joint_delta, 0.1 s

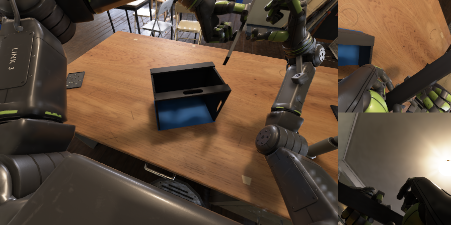R joints 61 -1 9 58 120 -89 -78, 550 -56 378, 1 100 0, -31 0 95, 29, tips 16 16 107, 16 77 108, 6 44 74, -10 40 66, -21 39 59. L joints 115 33 -96 84 136 -53 120, 526 -31 362, -7 -100 -7, -36 -3 93, 16, tips 17 -25 107, 17 -67 108, 6 -45 63, -10 -43 56, -22 -42 51. Torso joints 303. Base. Camera 93 26 503, 56 20 -81, 35 -94 0

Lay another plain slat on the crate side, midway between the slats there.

R508525506482506470499500t500500500i500500500m500500500r500500500l500500500 L537506468505458432459485t500494497i501508497m500500500r500500500l501500500 T503 B500500500
